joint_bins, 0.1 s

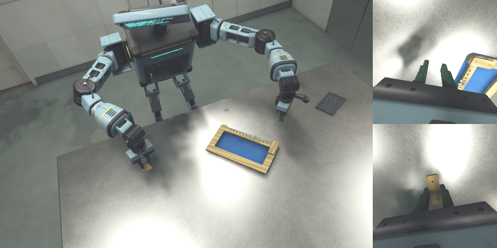R joints 132 36 -117 75 105 -74 18, 617 -284 92, 1 -1 -100, 29 -96 1, 27. L joints 117 46 -91 61 90 -86 54, 628 418 87, 0 -1 -100, 63 -77 0, 31. Torso joints 362. Base. Camera 1428 -229 1197, -65 13 -75, 33 93 -12

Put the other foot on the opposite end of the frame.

128 128 128 128 128 128 128 0 128 128 128 128 128 128 128 71 128 126 142 128
